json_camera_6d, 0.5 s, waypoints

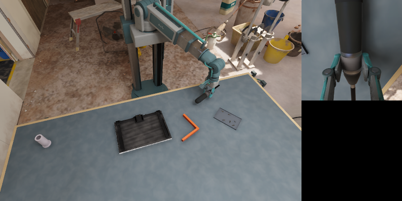R 386 -48 1103, 5 65 76, -60 -59 54, 34. Base. Camera 909, -3 -61 -79
{"arm": {"position": [0.386, -0.048, 1.103], "rotation": [-0.799, 0.478, -0.364, -0.600, -0.588, 0.543], "gripper": 0.034}, "base": [0.000, 0.000, 0.000]}

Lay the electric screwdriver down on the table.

{"arm": {"position": [0.400, -0.041, 1.135], "rotation": [-0.705, 0.542, -0.456, -0.709, -0.545, 0.447], "gripper": 0.000}, "base": [0.000, 0.000, 0.000]}
